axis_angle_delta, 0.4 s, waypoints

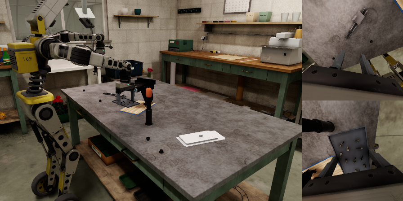R 317 -491 907, 0 1 -100, -100 -4 0, 96. L 529 98 1037, 0 0 -100, -73 -68 0, 45. Base. Camera -450 -1496 1336, 66 68 -32, 72 -70 0

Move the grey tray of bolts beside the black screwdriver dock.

right position: -3.2 -9.6 -8.6; rotation: -0.55 -0.83 -0.14 0.5; gripper: 8.6
left position: 0.0 0.0 0.0
base: 0.0 0.0 0.0
